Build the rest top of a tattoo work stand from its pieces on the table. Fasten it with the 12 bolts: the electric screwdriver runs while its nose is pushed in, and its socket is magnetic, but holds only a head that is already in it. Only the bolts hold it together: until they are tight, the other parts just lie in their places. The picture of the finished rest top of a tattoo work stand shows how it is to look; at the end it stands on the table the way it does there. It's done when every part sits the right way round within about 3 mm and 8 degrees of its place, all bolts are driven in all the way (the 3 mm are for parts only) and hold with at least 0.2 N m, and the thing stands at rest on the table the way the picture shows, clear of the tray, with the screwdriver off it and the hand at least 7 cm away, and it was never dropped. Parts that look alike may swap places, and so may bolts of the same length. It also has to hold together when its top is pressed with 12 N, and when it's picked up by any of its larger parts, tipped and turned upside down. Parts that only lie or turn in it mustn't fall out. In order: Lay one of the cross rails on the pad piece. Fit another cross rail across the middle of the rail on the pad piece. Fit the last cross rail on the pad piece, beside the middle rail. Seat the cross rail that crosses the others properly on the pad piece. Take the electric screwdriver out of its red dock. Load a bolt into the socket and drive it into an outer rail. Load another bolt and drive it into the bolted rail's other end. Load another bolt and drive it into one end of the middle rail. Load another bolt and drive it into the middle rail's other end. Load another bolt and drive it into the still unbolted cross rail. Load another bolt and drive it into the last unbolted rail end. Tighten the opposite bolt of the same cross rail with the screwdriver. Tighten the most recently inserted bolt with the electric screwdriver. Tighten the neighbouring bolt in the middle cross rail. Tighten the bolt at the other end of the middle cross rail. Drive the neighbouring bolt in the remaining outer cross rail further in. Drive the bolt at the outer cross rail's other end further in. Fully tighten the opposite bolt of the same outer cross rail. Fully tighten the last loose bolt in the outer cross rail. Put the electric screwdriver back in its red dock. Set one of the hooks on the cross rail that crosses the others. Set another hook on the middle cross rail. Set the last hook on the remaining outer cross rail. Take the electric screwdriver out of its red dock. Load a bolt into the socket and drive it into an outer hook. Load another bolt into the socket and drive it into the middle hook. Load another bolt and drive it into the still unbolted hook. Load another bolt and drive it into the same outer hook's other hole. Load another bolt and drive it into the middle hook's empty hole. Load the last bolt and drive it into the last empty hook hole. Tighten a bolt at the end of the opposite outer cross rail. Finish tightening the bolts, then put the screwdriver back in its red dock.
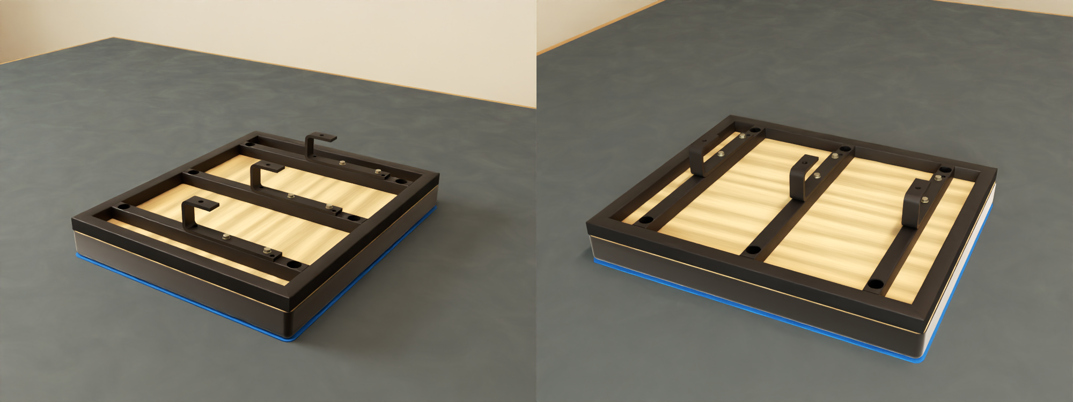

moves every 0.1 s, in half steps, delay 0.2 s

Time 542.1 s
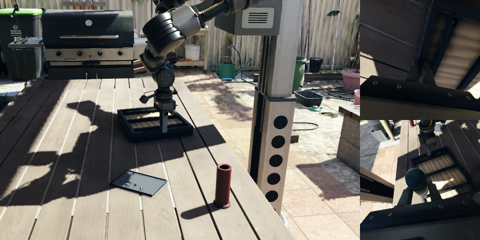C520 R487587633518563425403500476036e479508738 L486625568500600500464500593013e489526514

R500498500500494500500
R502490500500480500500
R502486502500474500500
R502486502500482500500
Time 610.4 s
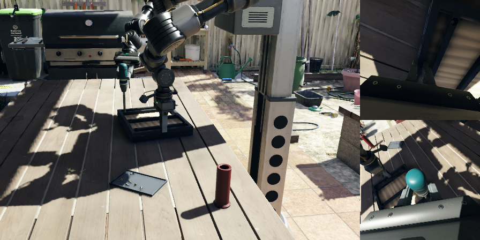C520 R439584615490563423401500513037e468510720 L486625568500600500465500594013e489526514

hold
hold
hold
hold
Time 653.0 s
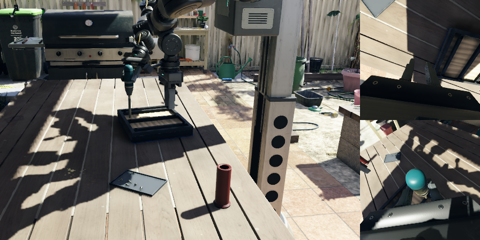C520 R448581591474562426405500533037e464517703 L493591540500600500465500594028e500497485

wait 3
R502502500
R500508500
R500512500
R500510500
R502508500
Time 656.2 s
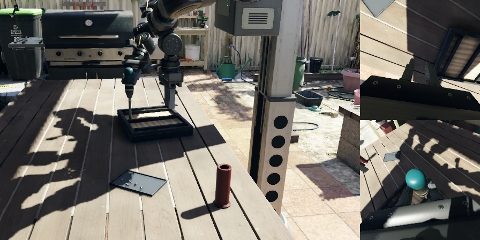C520 R449583590475563427405500533037e464518701 L493591540500600500465500594028e500497485

R494500500
R496498500
R498498502
R500496500
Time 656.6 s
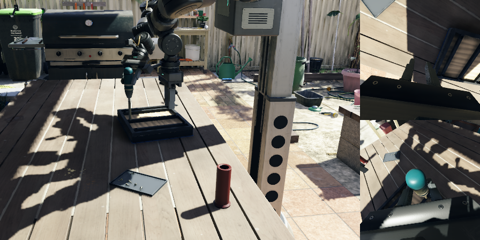C520 R448584590475563427405500533037e465519702 L493591540500600500465500594028e500497485

R500500500
hold
R500502498
R500502500
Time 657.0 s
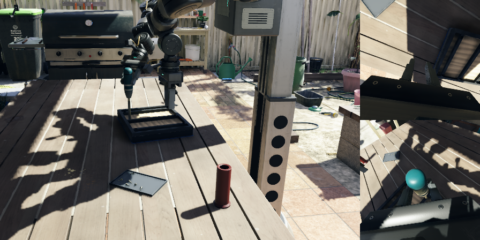C520 R448584590475563426405500533037e465519702 L493591540500600500465500594028e500497485

R500504500
R500504500500498500500
R500502500502498500500
R502502500
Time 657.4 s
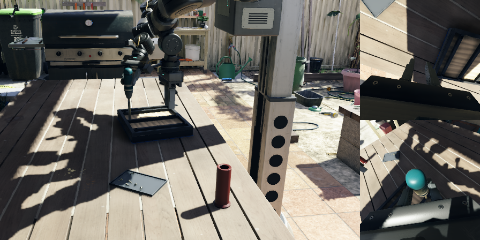C520 R448584590475563426405500533037e465519702 L493591540500600500465500594028e500497485

R502502502504500500500
hold
hold
hold
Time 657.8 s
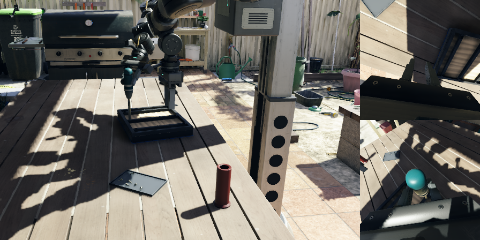C520 R448584590475564427405500532037e464518701 L493591540500600500465500594028e500497485

R502498500500500500500
R502500500
R502502500
hold
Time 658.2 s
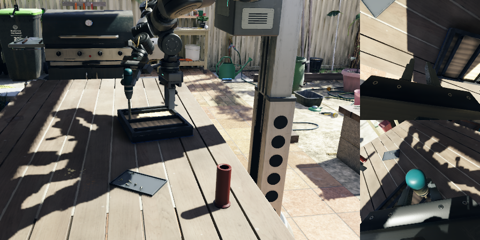C520 R448585590475564427405500532037e464519701 L493591540500600500465500594028e500497485

R500502502
R500502502
hold
R502502502
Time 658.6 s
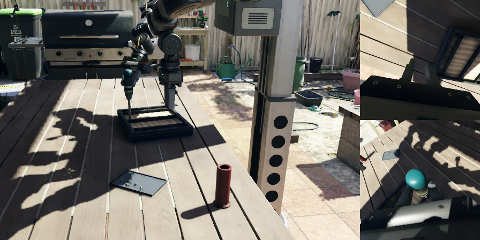C520 R448585590476564427405500532037e465519701 L493591540500600500465500594028e500497485

R502504500
R502504500500498500500
hold
hold
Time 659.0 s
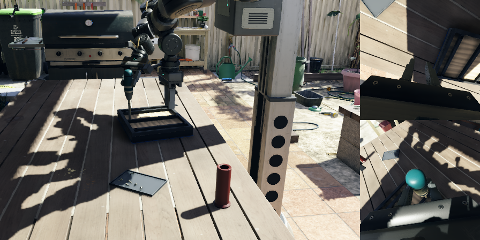C520 R448586590475564427405500532037e465519701 L493591540500600500465500594028e500497485

R500502500500500500500
R500502500500500502500
R500500500
R500498500500500500500
hold
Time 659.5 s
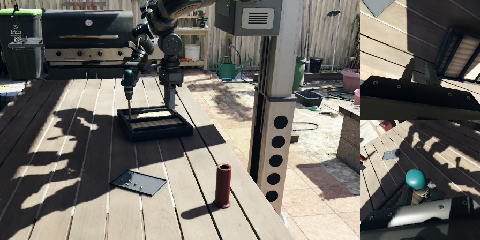C520 R448586590476564427405499531037e465519701 L493591540500600500465500594028e500497485

hold
hold
hold
hold
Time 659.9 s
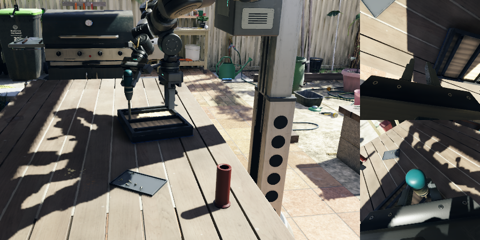C520 R448586590476564427405500531037e465519701 L493591540500600500465500594028e500497485

R500500502
R500502502
hold
hold
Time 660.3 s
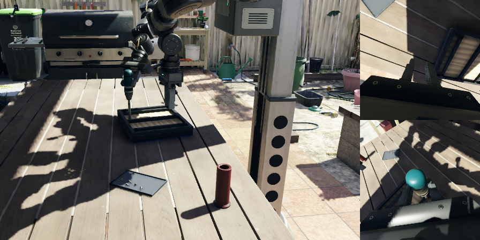C520 R448586590476564427405500531037e465519701 L493591540500600500465500594028e500497485

hold
hold
hold
hold
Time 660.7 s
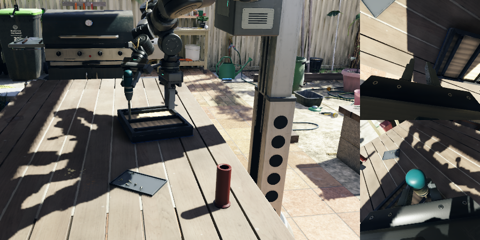C520 R448586590476564427405500531037e465520701 L493591540500600500465500594028e500497485

hold
hold
hold
hold
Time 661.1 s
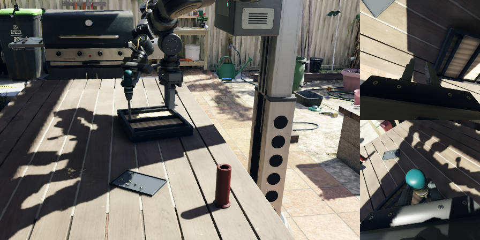C520 R448586590476564427405500531037e465520701 L493591540500600500465500594028e500497485

R502500500
R502502500
hold
R500504502
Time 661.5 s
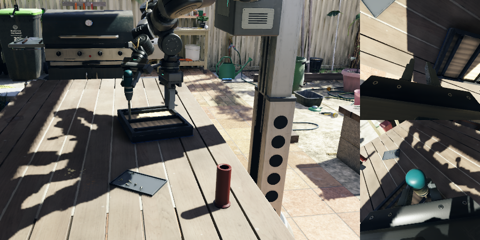C520 R448586590476564427405500531037e465520701 L493591540500600500465500594028e500497485

hold
hold
hold
hold
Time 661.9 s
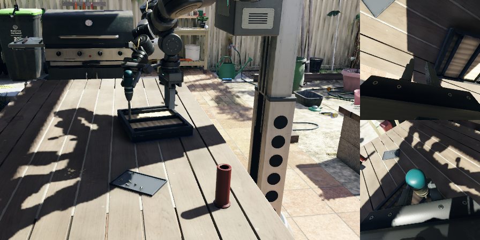C520 R448586590476563427405500531037e465520701 L493591540500600500465500594028e500497485

hold
hold
hold
hold
R500502500
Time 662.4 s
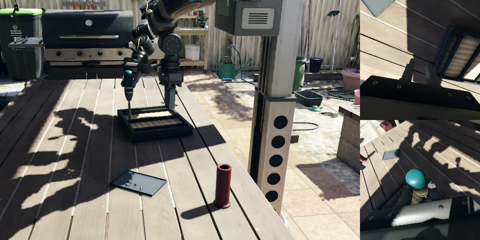C520 R448586590476563427405500531037e465520701 L493591540500600500465500594028e500497485

R500498500502494500500
R502492500502488500500
R500492500502488500500
hold
hold
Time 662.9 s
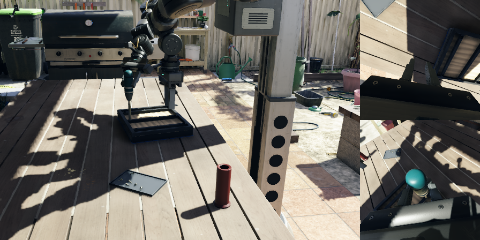C520 R448586590480564426404500526037e464519701 L493591540500600500465500594028e500497485

R502492502500500502500
hold
hold
hold
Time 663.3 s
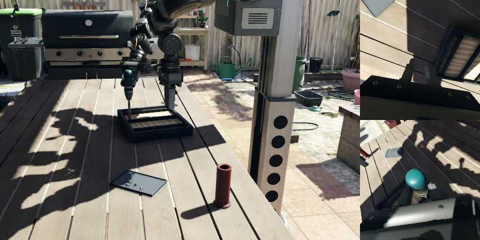C520 R448585590481564426403499525037e464518701 L493591540500600500465500594028e500497485

R500508502
R502520502
R502512502
R500496502500502500500
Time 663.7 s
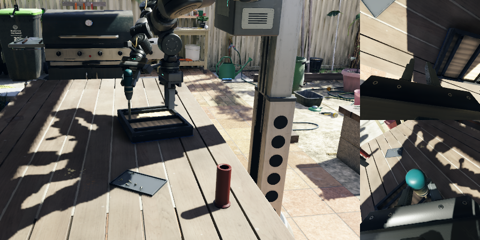C520 R448586590481564426403500525037e465519701 L493591540500600500465500594028e500497485

R498488502
hold
R500492500500502500500
R502492502500502502500
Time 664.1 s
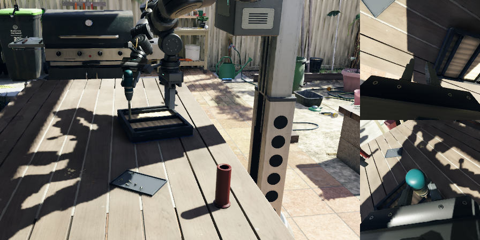C520 R448586590480564426403500526037e465519701 L492592540500600500465500594028e500497485

hold
hold
hold
hold
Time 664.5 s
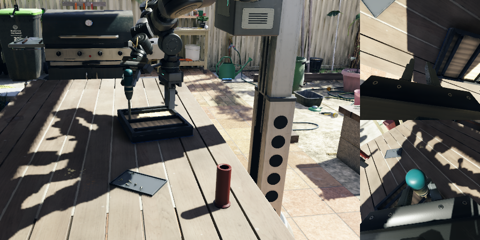C520 R448585590479564426404499526037e464518701 L493591540500600500465500594028e500497485

R500506500
R500520500500502500500
R500516502
R500494502
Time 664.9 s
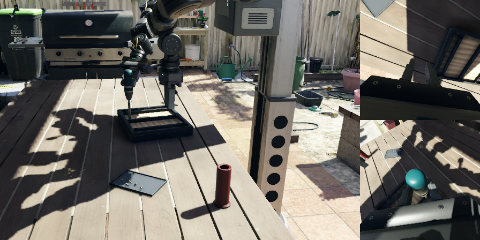C520 R448586590479564426404500526037e465519701 L493591540500600500465500594028e500497485

R500488502500502500500
hold
hold
R502492500
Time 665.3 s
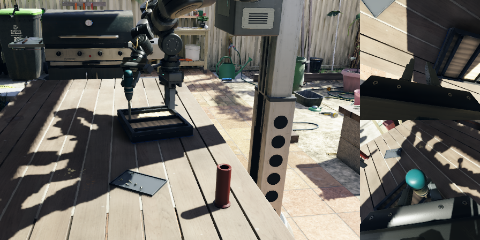C520 R448586590479564426404500528037e465520701 L493591540500600500465500594028e500497485

hold
hold
hold
hold
